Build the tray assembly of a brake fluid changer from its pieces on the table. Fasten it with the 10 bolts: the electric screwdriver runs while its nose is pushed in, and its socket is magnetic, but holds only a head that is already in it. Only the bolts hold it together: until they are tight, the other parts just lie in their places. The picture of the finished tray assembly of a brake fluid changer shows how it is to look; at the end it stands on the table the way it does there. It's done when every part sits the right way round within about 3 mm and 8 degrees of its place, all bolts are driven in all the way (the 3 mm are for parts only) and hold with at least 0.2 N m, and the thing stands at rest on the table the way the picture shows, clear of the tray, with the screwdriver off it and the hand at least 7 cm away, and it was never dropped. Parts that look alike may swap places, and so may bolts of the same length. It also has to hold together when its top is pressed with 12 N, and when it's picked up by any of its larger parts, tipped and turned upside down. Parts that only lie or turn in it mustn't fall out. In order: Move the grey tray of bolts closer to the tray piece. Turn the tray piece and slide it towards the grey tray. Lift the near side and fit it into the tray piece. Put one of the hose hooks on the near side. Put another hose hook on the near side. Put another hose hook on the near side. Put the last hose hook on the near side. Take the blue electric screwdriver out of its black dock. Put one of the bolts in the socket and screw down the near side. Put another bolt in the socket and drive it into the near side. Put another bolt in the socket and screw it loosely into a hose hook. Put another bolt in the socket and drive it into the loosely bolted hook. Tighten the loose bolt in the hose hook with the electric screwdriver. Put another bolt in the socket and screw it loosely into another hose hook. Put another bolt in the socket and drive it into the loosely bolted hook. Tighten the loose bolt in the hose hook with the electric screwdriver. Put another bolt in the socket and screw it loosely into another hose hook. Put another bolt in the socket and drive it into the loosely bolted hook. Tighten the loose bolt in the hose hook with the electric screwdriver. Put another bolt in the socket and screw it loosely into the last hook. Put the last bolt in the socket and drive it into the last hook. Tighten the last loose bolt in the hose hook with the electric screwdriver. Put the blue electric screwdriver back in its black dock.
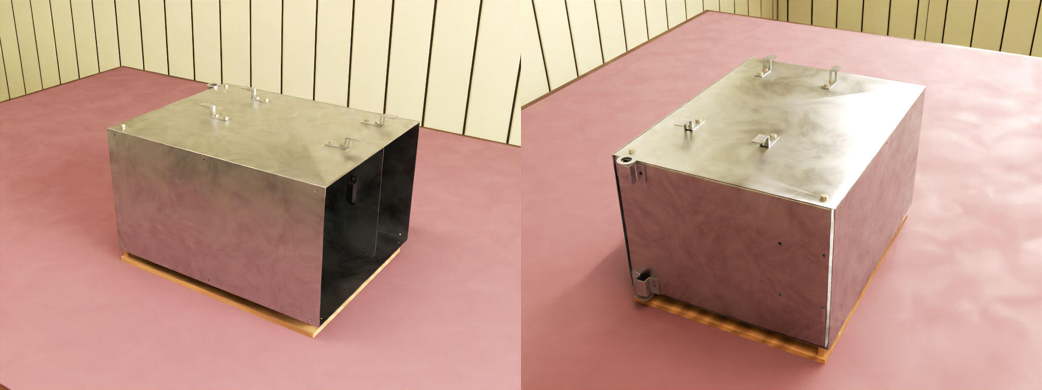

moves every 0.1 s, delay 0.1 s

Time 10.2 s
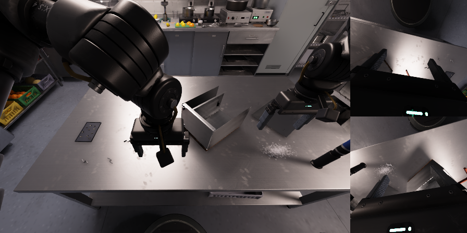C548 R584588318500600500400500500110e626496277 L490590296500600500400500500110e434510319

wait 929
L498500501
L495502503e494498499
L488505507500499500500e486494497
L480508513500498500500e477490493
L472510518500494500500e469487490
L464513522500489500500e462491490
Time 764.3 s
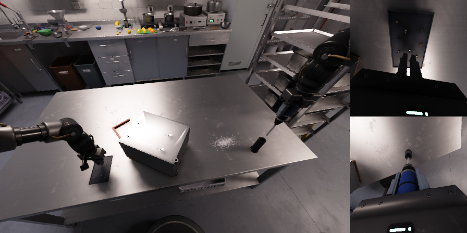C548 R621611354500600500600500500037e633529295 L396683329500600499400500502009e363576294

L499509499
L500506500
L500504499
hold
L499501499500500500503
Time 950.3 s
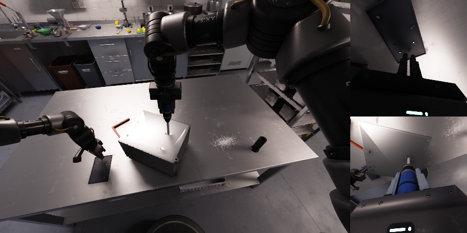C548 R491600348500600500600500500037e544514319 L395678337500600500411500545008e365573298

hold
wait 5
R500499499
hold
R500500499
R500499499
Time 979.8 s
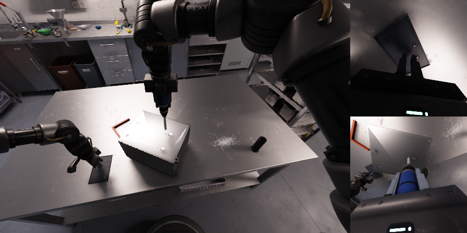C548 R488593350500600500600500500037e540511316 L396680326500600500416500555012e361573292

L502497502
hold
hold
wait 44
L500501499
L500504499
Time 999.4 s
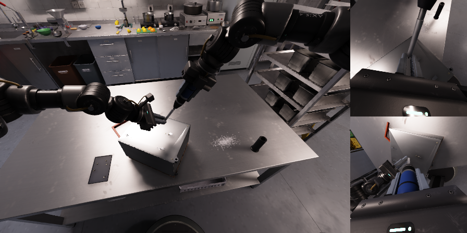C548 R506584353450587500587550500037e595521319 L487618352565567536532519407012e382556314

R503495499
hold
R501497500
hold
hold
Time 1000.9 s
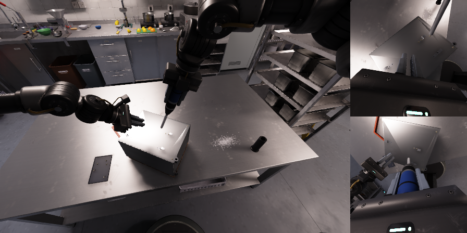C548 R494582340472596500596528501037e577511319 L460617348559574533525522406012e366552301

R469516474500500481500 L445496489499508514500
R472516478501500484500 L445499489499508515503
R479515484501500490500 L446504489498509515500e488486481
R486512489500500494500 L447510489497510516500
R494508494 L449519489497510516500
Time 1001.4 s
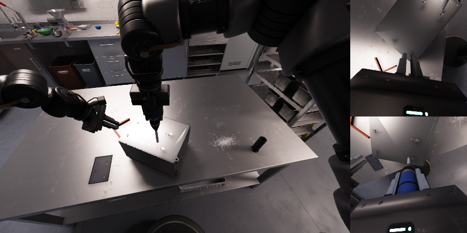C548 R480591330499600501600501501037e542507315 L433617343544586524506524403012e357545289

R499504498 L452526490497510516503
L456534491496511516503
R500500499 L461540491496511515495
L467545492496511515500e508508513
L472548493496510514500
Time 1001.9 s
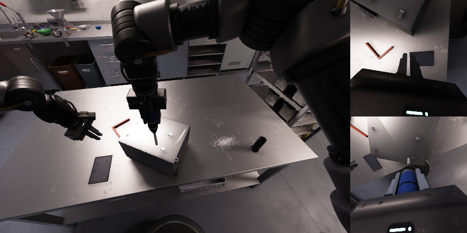C548 R479593329500600500600500501037e538509314 L409636338522597511480516403010e355547287

R501498500 L478550495495509513500
L483551495495509511500
L486551496496508510500
L488551497497507508500
L491548497498505506500e517523518
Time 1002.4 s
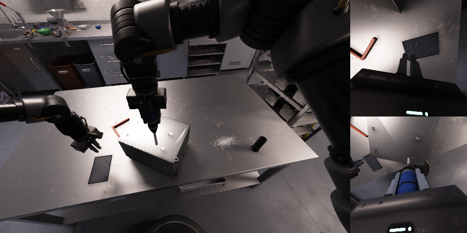C548 R479592329500600500600500501037e538508314 L399661336504600501464503407010e363557297

L495543498498503504500
L498533499
L500524499500501501500
L500513500
L500507500
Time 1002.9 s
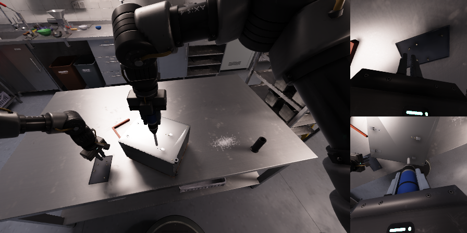C548 R479594329500600500600500501037e538509314 L398678335500600499461500408010e368566302

L499504500
hold
hold
L501500499
hold
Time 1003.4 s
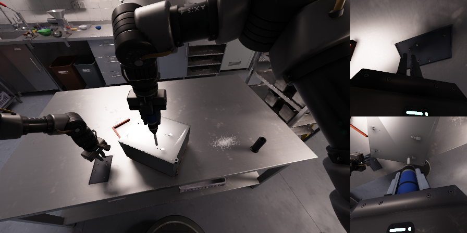C548 R479594329500600500600500501037e538509314 L398680335500600500461500408010e368567302

hold
L500499500
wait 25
R500500500
R500502501
R500505501
R500509501
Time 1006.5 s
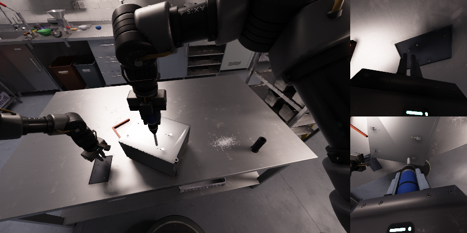C548 R479595329500600500600500501037e537510315 L398680335500600500461500408010e368567302

R501511501
R501510500
R500508500
R500506500
R500503500
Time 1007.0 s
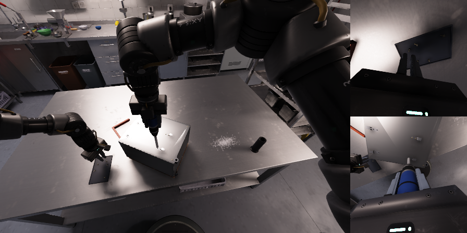C548 R479600329500600500600500501037e537513316 L398680335500600500461500408010e368567302

R500501499
R500500499
hold
hold
hold
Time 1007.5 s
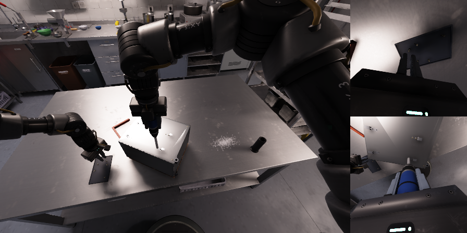C548 R479601329500600500600500501037e537514317 L398680335500600500461500408010e368567302

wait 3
R501499500
hold
hold
R501500500
hold
R500499500
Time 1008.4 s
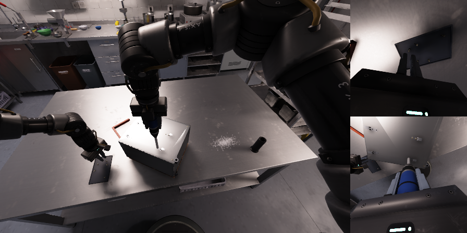C548 R479602330500600500600500501037e537514317 L398680335500600500461500408010e368567302

hold
R499499499
hold
R500500498
hold
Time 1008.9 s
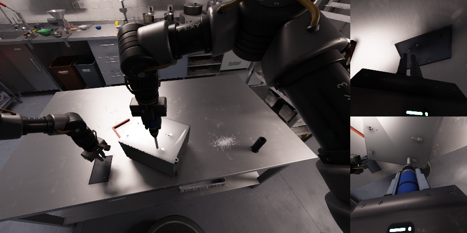C548 R478602329500600500600500501037e537515317 L398680335500600500461500408010e368567302

R501499498
R502500499
R502500501
hold
R500499500
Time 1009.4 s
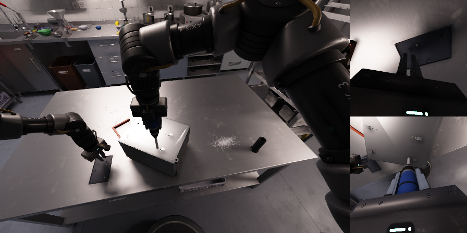C548 R479602330500600500600500501037e538515317 L398680335500600500461500408010e368567302

hold
hold
hold
R500499500
hold
Re502518507
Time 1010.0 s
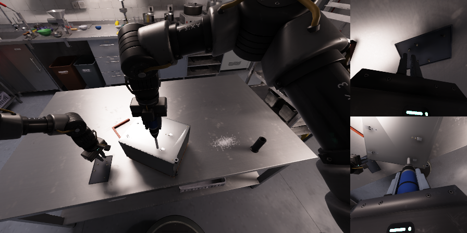C548 R479602329500600500600500501037e537515317 L398679335500600500461500408010e368567302

hold
R500500500
R500501500e499496498
R500502499
R500503499e498494497
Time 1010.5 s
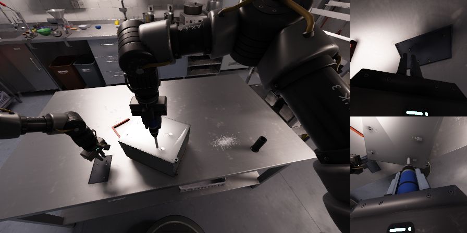C548 R479601330500600500600500501037e537517319 L398678335500600500461500408010e368567302

hold
R500503500e498495497
hold
hold
hold
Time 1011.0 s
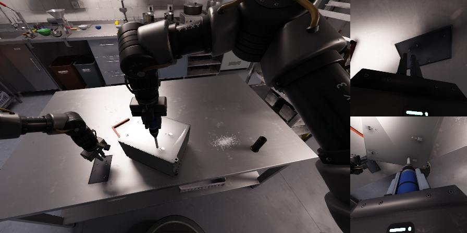C548 R479601330501600500600499501037e537515317 L398678335500600500461500408010e368567302

hold
hold
hold
hold
hold
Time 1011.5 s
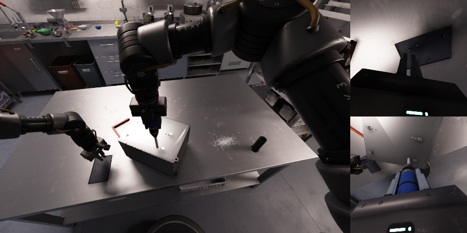C548 R479601330501600500600499501037e537515317 L398678335500600500461500408010e368567302

hold
hold
hold
hold
hold
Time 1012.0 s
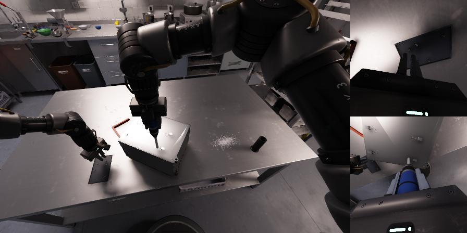C548 R479601330501600500600499501037e537515317 L398678335500600500461500408010e368567302

hold
hold
hold
hold
hold
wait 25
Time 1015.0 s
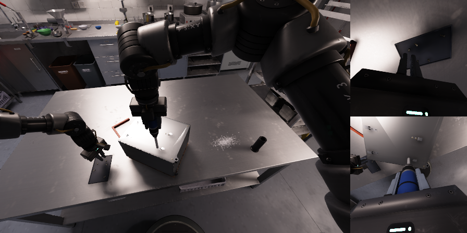C548 R479601330501600500600499501037e537515317 L398678335500600500461500408010e368567302

hold
hold
hold
hold
hold
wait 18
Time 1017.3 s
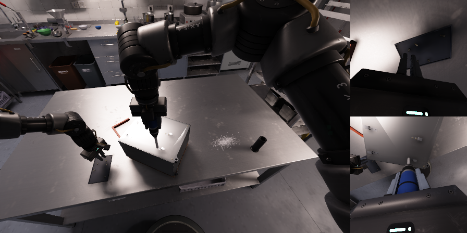C548 R479601330501600500600499501037e537515317 L398678335500600500461500408010e368567302

hold
hold
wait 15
R501500500 L500501500
R501495500 L500504500
R500488500 L500507501500502500500
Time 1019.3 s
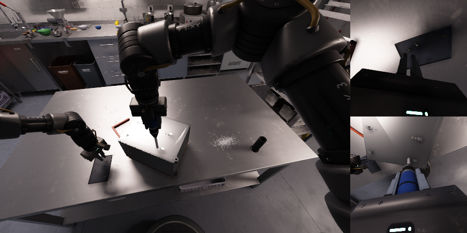C548 R479601330500600500600500501037e537515317 L398679335500600500461500408010e368567302

R500479500e499484492 L501510501500503500500
R500474499e499477488 L501511500500503500500
R500477498 L500510499
R500485499e499485491 L500508499
R501492500 L501505500
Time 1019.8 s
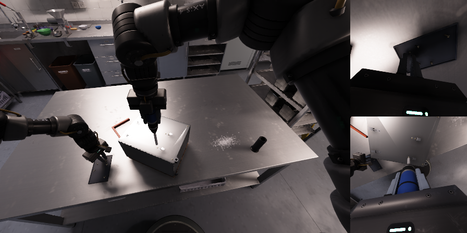C548 R479593329500600500600500501037e537508314 L398683335500600499458500409010e370570303

L501503501
hold
L500501500500500500497
hold
hold
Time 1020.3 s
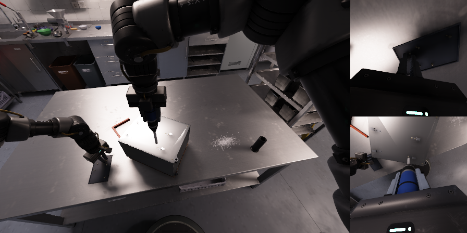C548 R479591329500600500600500501037e537506313 L398685336500600500458500409005e370571303

hold
R500499500
hold
L500501499500500500495
hold
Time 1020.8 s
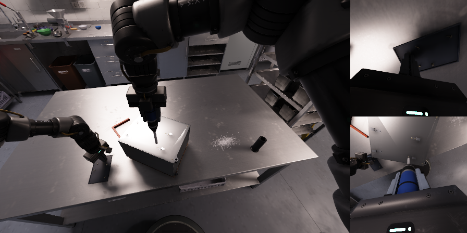C548 R479591329500600500600500501037e537506313 L398685336500600500458500409003e370571303

hold
hold
hold
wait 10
R500498500 L500498499
R501496501 L500494499
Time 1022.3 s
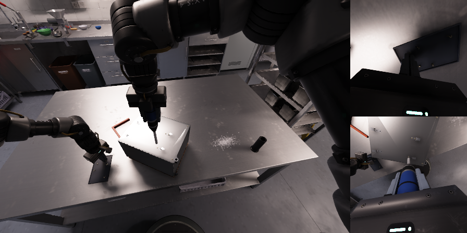C548 R479591329500600500600500501037e537506312 L398685336500600500457500409002e370571303

R503494502 L501485501
R505493502500500501500 L503474501501499499500
R508491503500500502500 L506463501502498497500
R510489504500500503500 L508455501502496496500
R513487506500500504500 L510450502502495494500
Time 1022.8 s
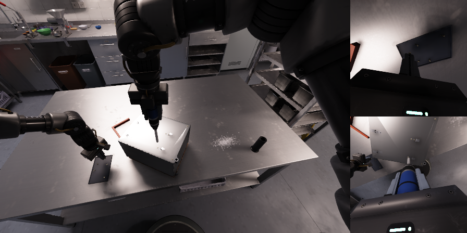C548 R481589331499600500600501501037e542504313 L400673336503600502459503409002e365562299

R515487507500500505500 L513449503503493493500e485472485
R516487509500500507500 L517450504504492491500
R516488510500500508500 L521451504504491489500
R517489510500500509500 L526454504504490488500
R517488510500500509500 L530456505504489487500
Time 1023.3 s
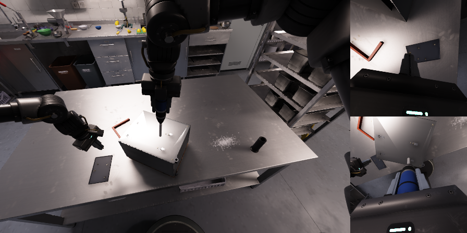C548 R487584335489599500599511501037e554503315 L406651338515599508471512405002e359553293

R518489511500500510500 L534459507503489487500
R518490511500500511500 L538462508503489486500
R519490512500500511500 L543467509503489485500e500493499
R519490512500500510500 L547472510503489485500
R518491511500500510500 L549477509503490485500
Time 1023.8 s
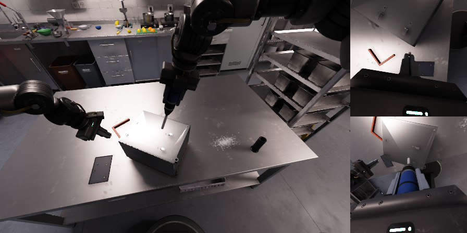C548 R496579340472596500596528501037e575506316 L424630341535592519495522403002e356548289

R517493511500500510500 L550481509502491485500
R517496512500500509500 L552486509502491484500
R517497512500500508500 L553490510501491485500
R515499512500500506500 L554493510501492486500e518510522
R513500510500501505500 L554496510501493487500
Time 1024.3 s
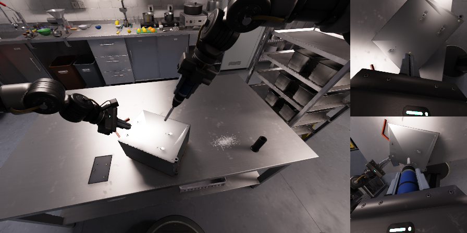C548 R505576346457590500590543501037e591511315 L450621346553580529517523404002e361550296

R510501508500501504500 L553498510501494488500
R507502506500500503500 L551499509500495490500
R504502505500500502500 L546499508500496493500
R502502503 L539498506501497495500
R501501501 L530498504e522502516
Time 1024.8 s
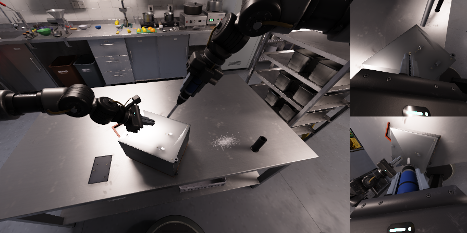C548 R510577351451587500587549500037e597515315 L476619351563569535531519407002e374556308

R500500500 L522496502
R500500499 L513497501500500499500
L507500499
R500499500 L504499500
L502499500
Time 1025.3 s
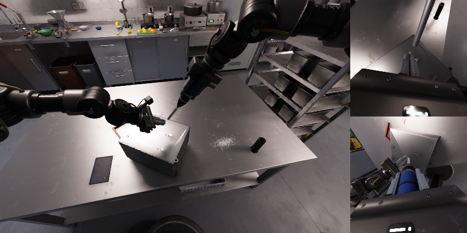C548 R510581351451587501587549500037e598518316 L486621352565567536533518407002e381559314

hold
L500499499
L500499499
hold
hold
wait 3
